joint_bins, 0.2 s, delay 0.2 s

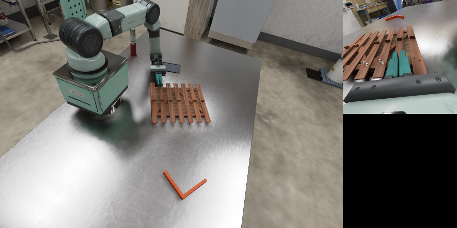R joints -74 82 3 84 -46 90 -8, 226 253 41, 51 -84 -20, -85 -52 0, 6. Camera 527 -560 773, -16 64 -75, 92 37 12

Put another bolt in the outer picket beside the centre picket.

128 129 128 127 128 128 128 0
